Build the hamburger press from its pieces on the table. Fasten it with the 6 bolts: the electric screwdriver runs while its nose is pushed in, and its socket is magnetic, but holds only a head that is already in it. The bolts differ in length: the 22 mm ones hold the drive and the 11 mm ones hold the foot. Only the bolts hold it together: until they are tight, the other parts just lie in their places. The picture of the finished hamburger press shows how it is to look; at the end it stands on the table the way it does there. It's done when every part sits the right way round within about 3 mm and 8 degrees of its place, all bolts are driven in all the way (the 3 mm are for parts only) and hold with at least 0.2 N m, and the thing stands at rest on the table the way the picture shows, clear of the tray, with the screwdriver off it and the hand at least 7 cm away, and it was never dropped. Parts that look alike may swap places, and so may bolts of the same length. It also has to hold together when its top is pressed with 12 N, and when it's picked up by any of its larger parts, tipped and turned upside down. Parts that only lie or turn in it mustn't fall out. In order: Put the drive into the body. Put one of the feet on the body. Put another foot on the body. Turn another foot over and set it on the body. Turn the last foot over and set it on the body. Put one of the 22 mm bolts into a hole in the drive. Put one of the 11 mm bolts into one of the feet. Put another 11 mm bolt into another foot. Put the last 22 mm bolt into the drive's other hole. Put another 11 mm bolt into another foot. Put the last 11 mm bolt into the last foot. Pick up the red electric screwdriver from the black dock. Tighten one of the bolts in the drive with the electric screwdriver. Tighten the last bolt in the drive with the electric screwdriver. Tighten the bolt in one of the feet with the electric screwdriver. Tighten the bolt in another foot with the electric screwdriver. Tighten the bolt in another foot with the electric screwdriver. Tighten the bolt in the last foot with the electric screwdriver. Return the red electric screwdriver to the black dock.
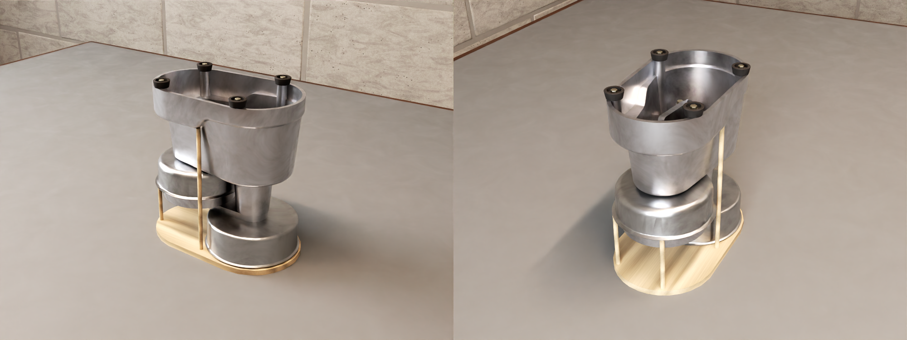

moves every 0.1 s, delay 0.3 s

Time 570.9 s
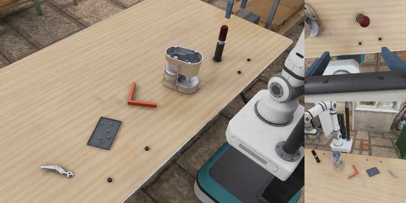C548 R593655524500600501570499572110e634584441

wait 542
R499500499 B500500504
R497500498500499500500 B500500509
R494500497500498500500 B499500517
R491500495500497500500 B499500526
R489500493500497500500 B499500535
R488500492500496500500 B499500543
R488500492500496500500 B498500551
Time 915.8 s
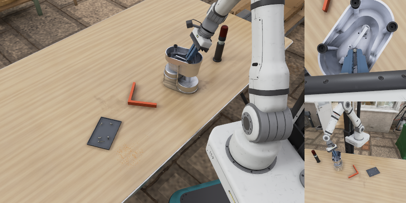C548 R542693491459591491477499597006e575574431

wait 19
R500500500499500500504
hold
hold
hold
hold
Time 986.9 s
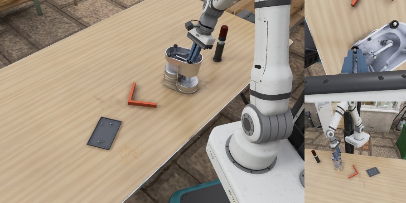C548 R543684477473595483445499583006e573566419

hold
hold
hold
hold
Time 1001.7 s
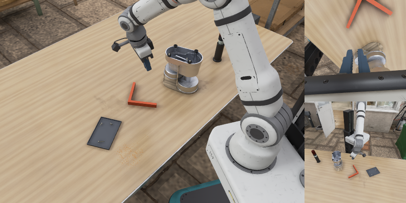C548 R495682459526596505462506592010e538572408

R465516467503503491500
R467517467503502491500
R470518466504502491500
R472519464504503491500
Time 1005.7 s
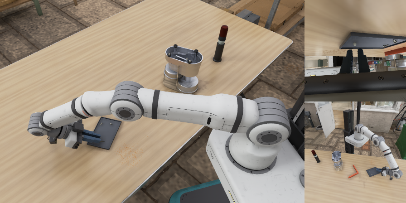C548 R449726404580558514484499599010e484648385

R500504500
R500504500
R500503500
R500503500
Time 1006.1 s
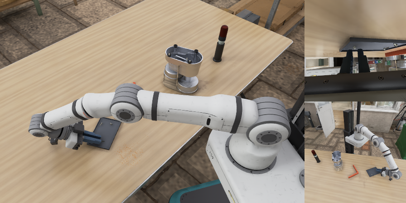C548 R450728404581558513485499599010e484651385

R500502500
hold
hold
hold
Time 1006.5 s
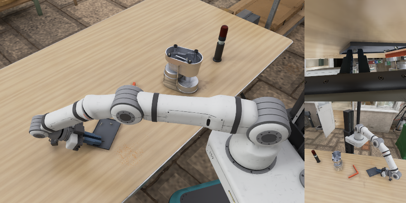C548 R450730404581558513485499599010e484653385

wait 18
R500501500
R500500500
hold
R500500500500500501497
hold
hold
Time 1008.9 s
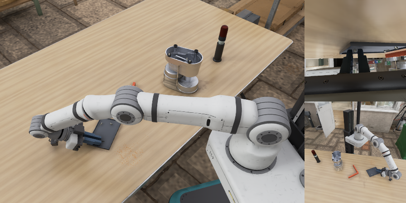C548 R450730404581557513485499599010e484653385

hold
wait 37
R501499500
R501495500500501500500
R501488501502503501500
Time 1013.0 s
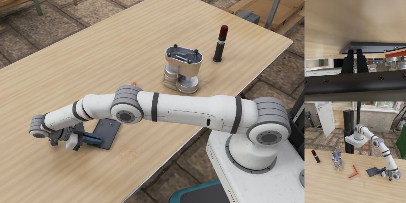C548 R450730404580558513485499599006e484652385

R502479503505506503500
R504472506509510506500
R509469510512515508500
R515469514514517509500
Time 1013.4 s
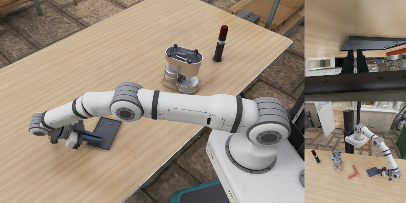C548 R450726404580559512488497599006e484650385

R520470518514517510500
R524471522514517510500
R527473526514517509500
R529475529514516509500
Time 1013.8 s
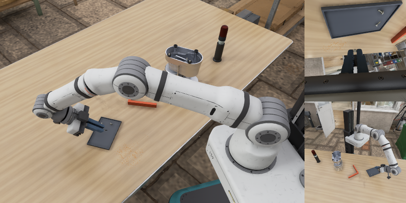C548 R454715408576565507507482598006e487629389

R531475530514516509500
R533476531513516508500
R534479533512515508500
R535481534512514507500
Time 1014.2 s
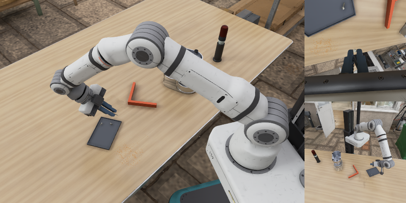C548 R467703421565576504537464585006e498606395

R536481533512514507500
R536482533512514507500
R536483534512514508500
R537484534512514508500
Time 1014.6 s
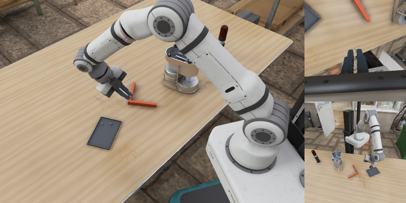C548 R479695433558582504557456570006e512589401

R537486533512514507500
R536487533513514507500
R535489534513514508500
R536491534513515508500
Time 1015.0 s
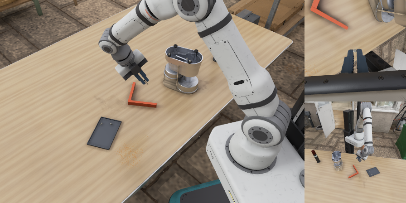C548 R497687449548587508577454545006e527578405

R538492535514516508500
R539492535515517509500
R539493534515518510500
R537495533516519510500
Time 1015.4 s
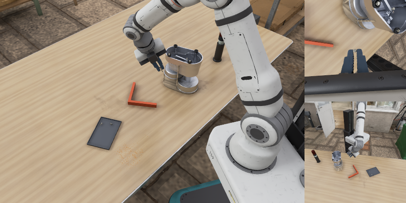C548 R511683462540590514588457521006e540570407

R532498530517519510500
R528502525518520511500
R522505519518520511500
R516508513516519510500
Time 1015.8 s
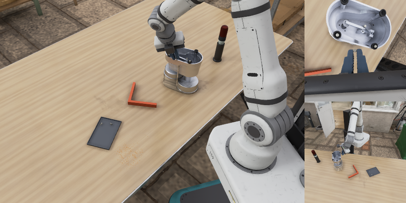C548 R529680478531591526595472484006e552566408

R509512507513514508500
R504514503509510505500
R501512502
R500509501
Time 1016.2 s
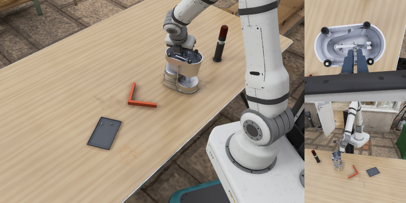C548 R537683485526588539589494454006e557564409

R500504500501500500500
R500501500
R500500500
hold
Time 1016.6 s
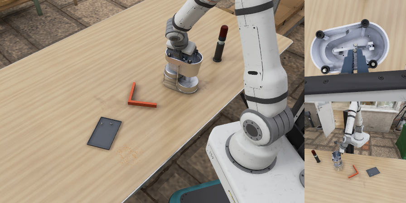C548 R538688486526587542586499448006e556566411

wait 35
R501501500
R501503500
R502504500
R501504501
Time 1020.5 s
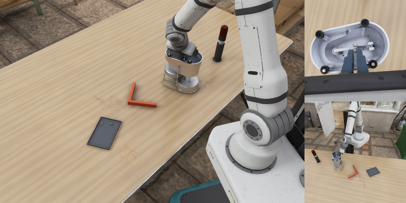C548 R538688486526586543586500448006e556566411

R501504500
R501503500
R501502500
R500501500
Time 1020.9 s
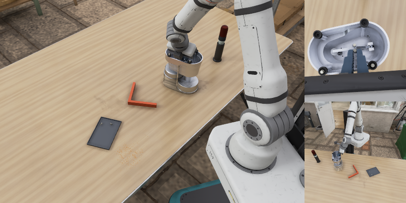C548 R539689486526586543586500448006e555566412

R500501500
R500501500
hold
hold
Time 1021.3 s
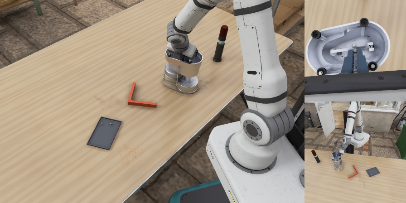C548 R539690486526586543586500448006e555567413

hold
hold
hold
hold
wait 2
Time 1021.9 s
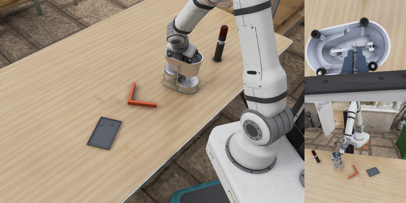C548 R539690486526586543586500448006e555567413

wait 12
R500501500
R500502500
R500503500
R500504500
R500504500
R500504500
R500503500
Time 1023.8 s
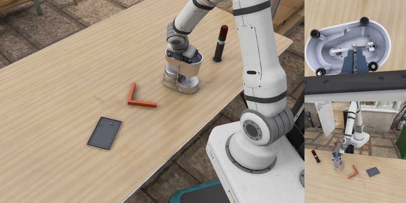C548 R539691486526586543586500448006e555567413

R500503500
hold
hold
hold
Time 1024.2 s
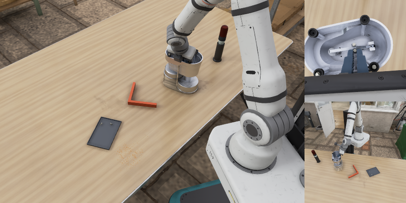C548 R539693486526586543586500448006e554568414

hold
hold
hold
hold
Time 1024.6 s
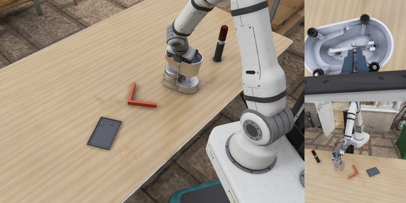C548 R539693486526586543586500448006e554568415

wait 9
R500501500500500500503
hold
hold
hold
hold
hold
hold
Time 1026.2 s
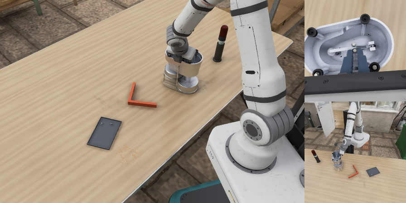C548 R539694486526586543586500448009e554568415

hold
hold
hold
hold
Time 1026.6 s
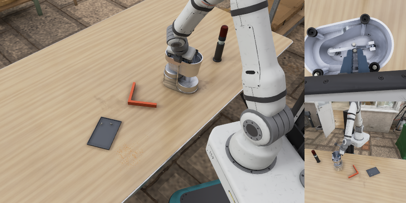C548 R539694486526586543586500448009e554568415

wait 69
R500499500
R500497500
R500493500
R500485500
R499478499499501501500
R496473497497504503500
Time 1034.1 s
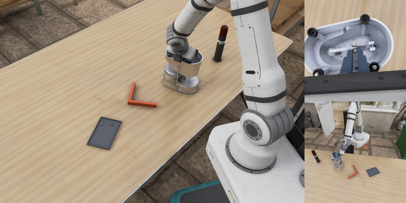C548 R539693486526586543586500448009e554568414

R492473494495506505500
R480480487491508508500
R468488480487509511500
R459496475484506512500
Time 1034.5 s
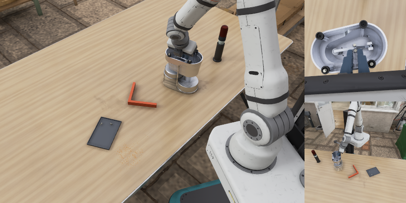C548 R538685486526588541584500446009e557565410

R456502472484503511500
R455506470485501510500
R456509469485500510500
R455509469485499510500
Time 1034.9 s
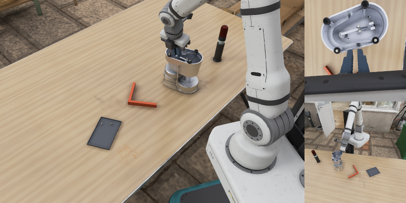C548 R526679478516596523578502437009e558563406

R454510469485498509500
R454512470485497509500
R455514471485498509500
R456516471485498509500
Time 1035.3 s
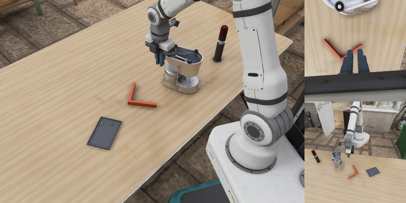C548 R508682465502600502577499437009e552565408

R455517470485498509500
R455519471485499509500
R457520472484500509500
R458522473484500510500
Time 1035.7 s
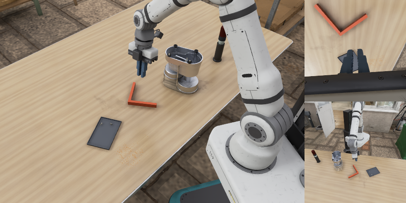C548 R488687452491598480580496440009e543571412

R459524474484501510500
R461528475483503511500
R463532477481505511500
R467537479480508512500
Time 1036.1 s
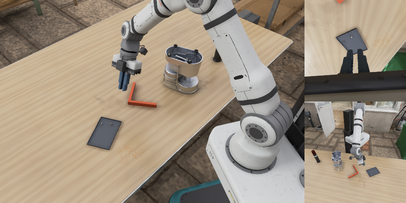C548 R470695440479589459581493442009e532581418

R472541481481510512500
R480543486482512511500
R487540492485512509500
R495530497490508505500
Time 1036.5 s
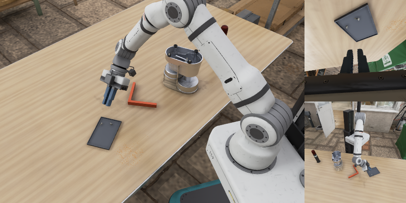C548 R454708430463570440579490439009e521596425

R500518498496504502500
R501508499
R501503500500501500500
R500501500
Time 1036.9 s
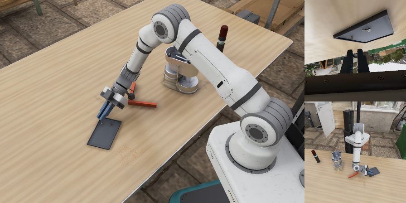C548 R447722426447552434571486431009e515614433

hold
hold
hold
hold
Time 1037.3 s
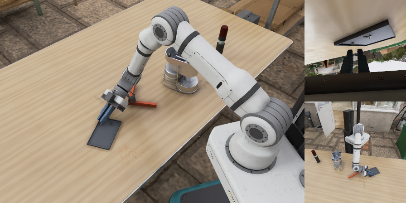C548 R447725426444550434570485430009e514616433

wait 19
R500501500500499500500
R500502501499498500500
R500504501499498500500
R500505501500498500500
R499505500500498500500
R499505500
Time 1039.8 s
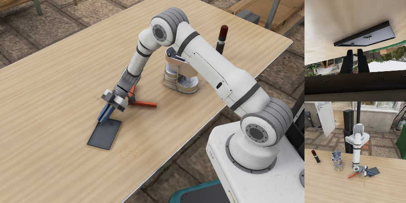C548 R447726426446550433571485431009e514617434

R500505500
R501503500
R500502500
R500502500
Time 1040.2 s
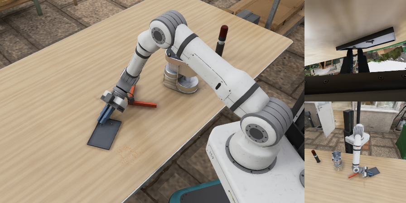C548 R447728426447550431573484433009e513619434

hold
R500502500
hold
hold
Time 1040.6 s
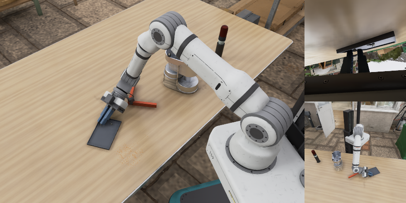C548 R447729426447550431573485433009e513620434

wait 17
R500501500
R500500500
hold
R500500500501500500497
hold
hold
hold
hold
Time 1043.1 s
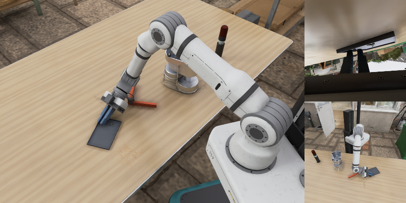C548 R447729426447550431573485433009e513620434

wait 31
R500499500
R500494501500500499500
R501486502501501498500
R503474503504502494500
R507464507506503490500
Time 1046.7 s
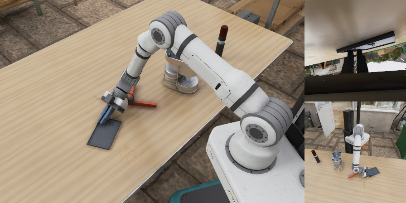C548 R447729426447550432573485433006e513620434

R514459514508504487500
R522459521509505486500
R528461525510505486500
R531464528509505487500
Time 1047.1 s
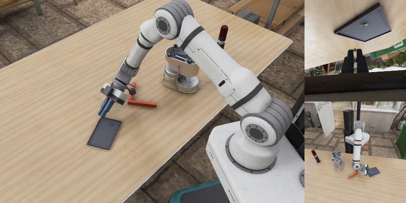C548 R449717429451560437568482429006e517608431

R532469532508505487500
R532473534508504488500
R534476534508504488500
R536477533507504488500
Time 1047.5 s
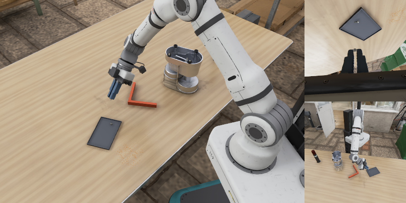C548 R461701440459576450558480421006e528589425

R537478534507504489500
R538480535507503489500
R538482536507503489500
R539484537507504489500
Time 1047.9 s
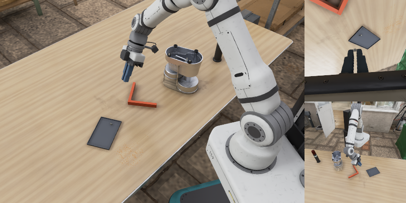C548 R476690454470587462550480416006e538580423

R540487538507504489500
R540488538507504488500
R540490538507504488500
R539491539508504488500
